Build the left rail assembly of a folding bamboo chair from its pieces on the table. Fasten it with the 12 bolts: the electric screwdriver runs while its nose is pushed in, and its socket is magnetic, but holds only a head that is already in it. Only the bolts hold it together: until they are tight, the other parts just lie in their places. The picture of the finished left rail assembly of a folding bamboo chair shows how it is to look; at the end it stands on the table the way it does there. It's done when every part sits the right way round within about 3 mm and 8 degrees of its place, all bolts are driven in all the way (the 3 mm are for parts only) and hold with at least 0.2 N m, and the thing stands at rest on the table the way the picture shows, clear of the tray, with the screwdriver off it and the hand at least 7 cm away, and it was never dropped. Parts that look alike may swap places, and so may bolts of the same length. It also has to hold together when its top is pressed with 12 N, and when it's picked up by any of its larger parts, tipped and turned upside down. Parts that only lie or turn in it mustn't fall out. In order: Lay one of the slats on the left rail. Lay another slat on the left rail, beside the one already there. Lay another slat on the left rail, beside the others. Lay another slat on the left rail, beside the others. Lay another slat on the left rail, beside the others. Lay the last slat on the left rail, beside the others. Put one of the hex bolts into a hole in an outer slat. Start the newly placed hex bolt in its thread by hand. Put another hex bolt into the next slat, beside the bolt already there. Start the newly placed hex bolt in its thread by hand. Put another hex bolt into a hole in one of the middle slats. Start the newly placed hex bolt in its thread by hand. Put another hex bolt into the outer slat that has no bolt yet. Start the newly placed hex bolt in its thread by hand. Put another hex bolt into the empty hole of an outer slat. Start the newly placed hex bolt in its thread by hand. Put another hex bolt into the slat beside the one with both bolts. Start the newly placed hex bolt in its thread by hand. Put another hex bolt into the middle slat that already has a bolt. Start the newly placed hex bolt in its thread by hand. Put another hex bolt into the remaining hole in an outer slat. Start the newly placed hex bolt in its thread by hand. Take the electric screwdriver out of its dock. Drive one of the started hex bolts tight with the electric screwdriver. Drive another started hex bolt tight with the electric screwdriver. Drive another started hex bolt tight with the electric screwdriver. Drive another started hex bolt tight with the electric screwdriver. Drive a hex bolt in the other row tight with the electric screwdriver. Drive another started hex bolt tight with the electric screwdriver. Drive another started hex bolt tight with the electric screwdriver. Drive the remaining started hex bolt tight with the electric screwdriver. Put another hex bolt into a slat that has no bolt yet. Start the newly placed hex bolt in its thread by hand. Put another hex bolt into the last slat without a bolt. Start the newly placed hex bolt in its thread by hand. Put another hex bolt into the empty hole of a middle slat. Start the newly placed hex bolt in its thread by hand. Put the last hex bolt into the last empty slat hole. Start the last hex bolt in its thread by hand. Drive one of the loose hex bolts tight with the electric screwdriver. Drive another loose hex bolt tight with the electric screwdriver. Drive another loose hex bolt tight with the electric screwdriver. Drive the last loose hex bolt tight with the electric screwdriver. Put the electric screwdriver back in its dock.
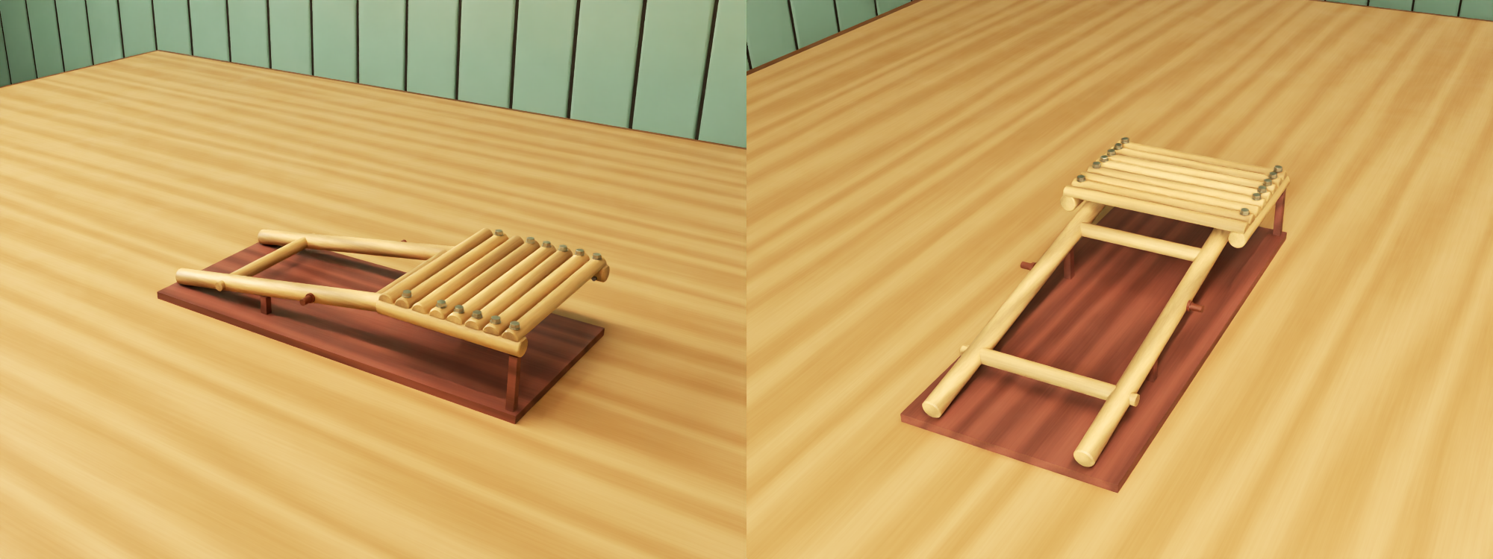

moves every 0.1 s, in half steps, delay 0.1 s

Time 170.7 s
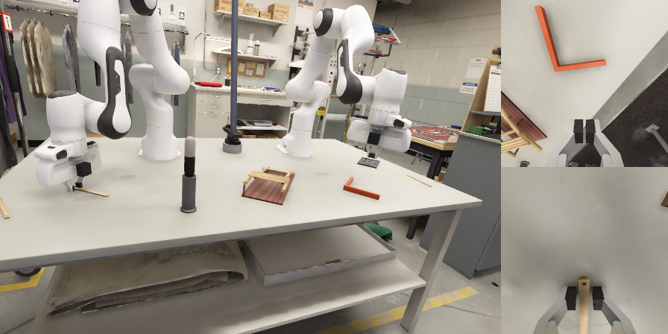C519 R372600444500600501524499597019e395453494 L614561478500600501577501436003e589444573

R500502502
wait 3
R500504502
hold
R498504502
R498506500
R500500500500500500500
hold
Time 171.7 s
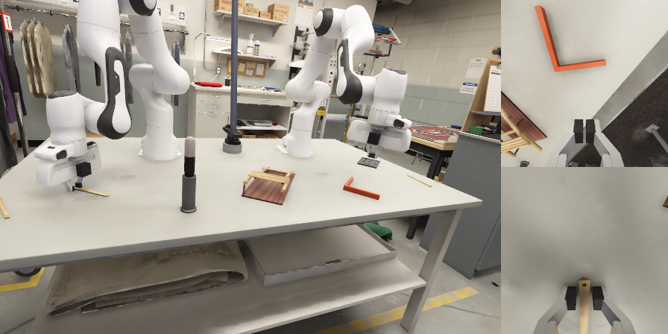C519 R372600444500600500524500597018e394453494 L614561478500600501577501436003e590444573

hold
hold
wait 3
R498500500500502500497
hold
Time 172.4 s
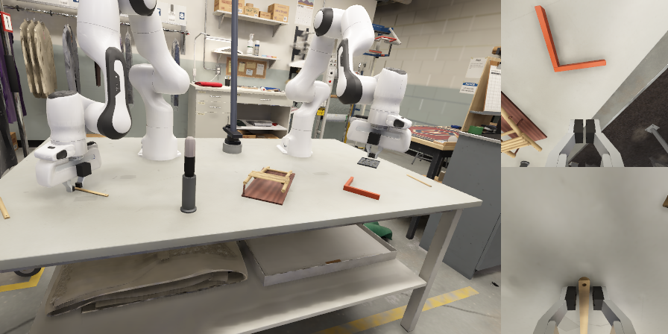C519 R372600444500600500524500597019e394453494 L614561478500600501577501436003e590444573

R498500502500500500497
hold
R500500500500500500497
hold
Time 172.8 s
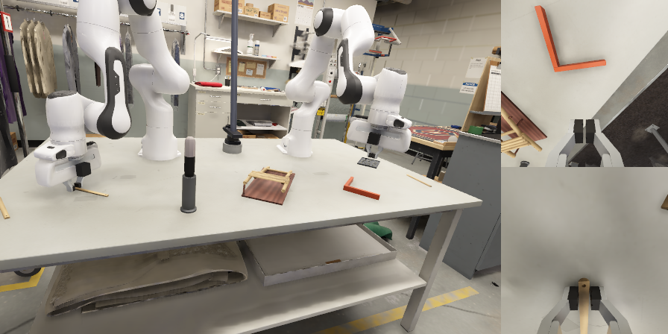C519 R372600445500600500524500597013e394453494 L614561478500600501577501436003e590444573

R500500500500500500497
R500500500
hold
hold
hold
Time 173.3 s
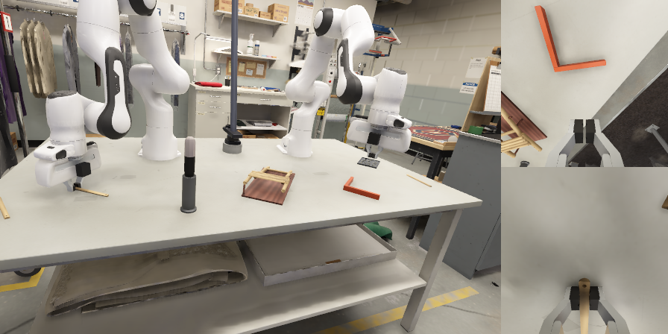C519 R372600445500600500524500597011e394453494 L614561478500600501577501436003e590444573

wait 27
L500500500500500500517
R500498500 L494500499502498502500
R500494500 L484498496505494507500
R502486500 L467496490512488515500
R502476500 L451494485518482522500
R504460500502500500500 L432492479521474532500
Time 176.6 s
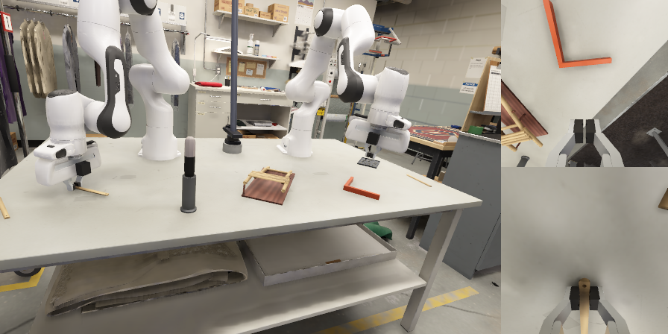C519 R372599445500600500525500597011e394452495 L611560477494600505580508440006e590445572

R504444498 L416490473524468541500
R506426497 L405492466525466549500
R506412501502502498500 L399494463524464553500
R504400500 L400490461522462557500
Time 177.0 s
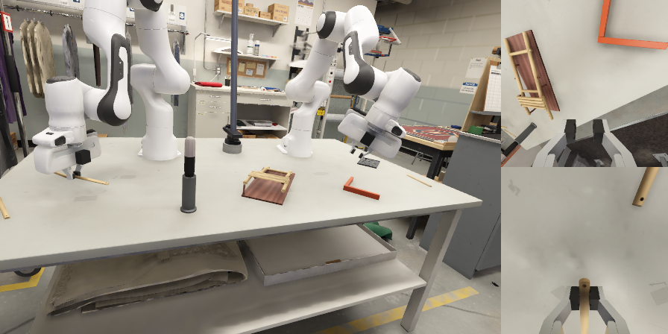C519 R373588445500600501525499597011e398446505 L594558471465592516584538462020e592449565

R504394502504502498500 L400482459518460558500
R506394503 L402482459512460560500
R508394501 L402484461507460561500
R512396499504502498500 L404486461503460561500
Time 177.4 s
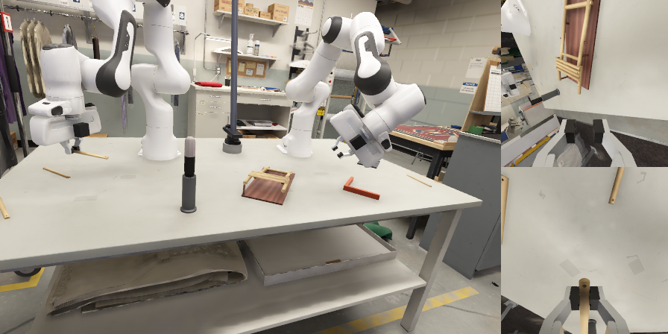C519 R374570445501600502526498597011e401438525 L576556464432572513571569487020e597456558

R518400498506504499500 L404484461500460560500
R532418499510506497500 L408484462496460560500
R550438505515508494500 L414486462492462555500
R569460511521512492500 L427488468491466547500
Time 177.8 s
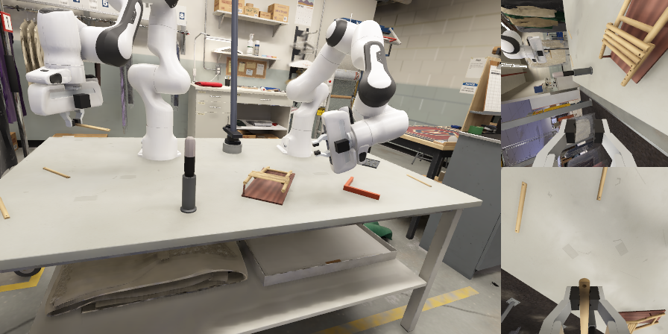C519 R378547445502600506528494596011e403435540 L553552454406532488531595504020e601460554

R583476517525516491500 L438486475490472537500
R597490518530518487500 L460490484493478527500
R605496517530520485500 L473494489494486517500
R609498520532520485500 L488498495497492508500
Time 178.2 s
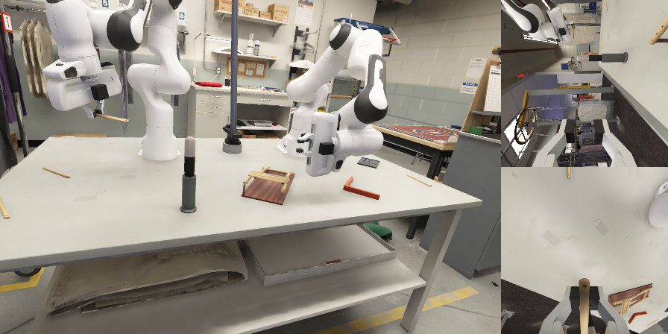C519 R394541448510597522538476590011e405435542 L540549448405503468503600501020e604465550

R606496522530520483500
R606498524530520481500
R604498521528520479500
R606498524529520477500
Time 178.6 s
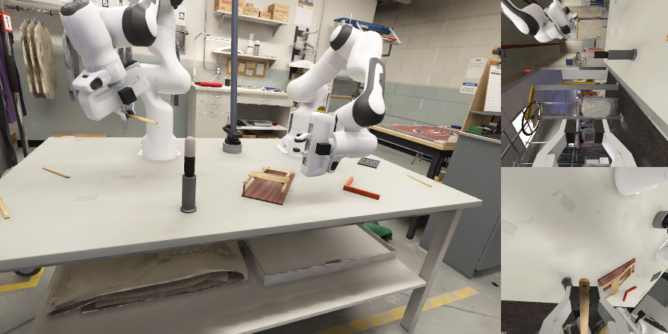C519 R416540453524589539546454576011e406435537 L539548447406500465500600500020e604466550

R608496524529520477500
R610496522527520477500
R610500522525522477500
R610500520525522475500
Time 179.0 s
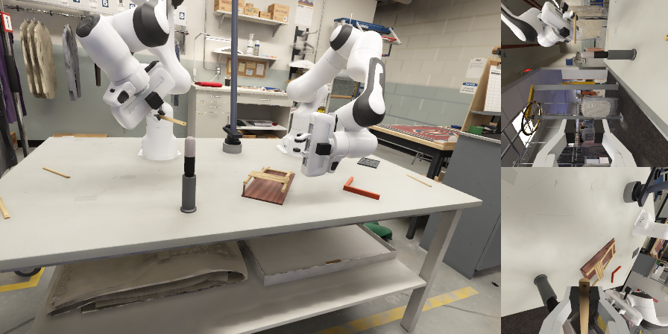C519 R435540458540577550548436560011e408436532 L539548447406500465500600500020e604466550

R611498516525520473500
R609498514523522472500
R609500516521522472500
R607500516521522472500
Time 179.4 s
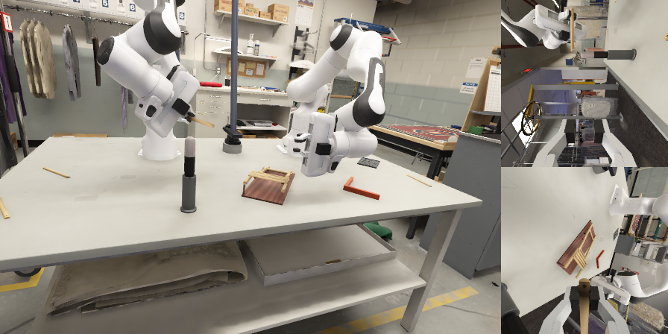C519 R461539463561556555542417538011e411437527 L539548447406500465500600500020e604466550

R607498516519522472500
R605498519519522470500
R602498521517522470500
R599502519517522470500
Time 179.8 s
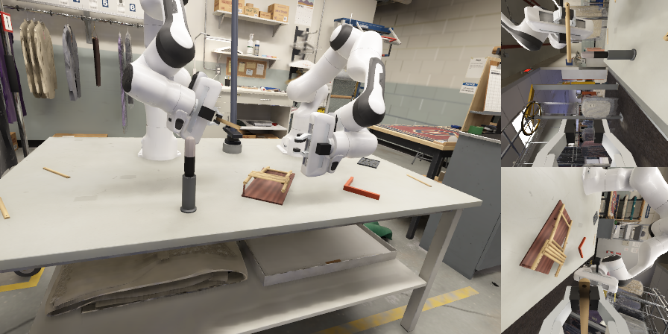C519 R483538467578535552529406520011e414438522 L539548447406500465500600500020e604466550

R597504515515522471500
R589518514513522473500
R581530513511518475500
R565540511508516481500
